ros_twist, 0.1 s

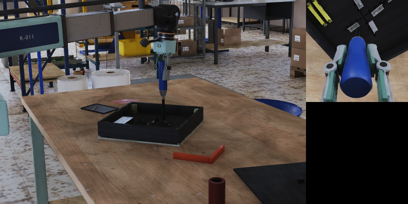R 763 313 208, -13 -3 -99, -25 97 0, 31. Base. Camera 16 -1396 583, 37 90 -25, 92 -39 -2

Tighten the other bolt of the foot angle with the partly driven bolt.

twist: {linear: {x: -0.021, y: -0.014, z: 0.000}, angular: {x: 0.00, y: 0.00, z: 0.00}}
gripper: {position: 0.022}
cmd_vel: {linear: {x: 0.000, y: 0.000}, angular: {z: 0.00}}
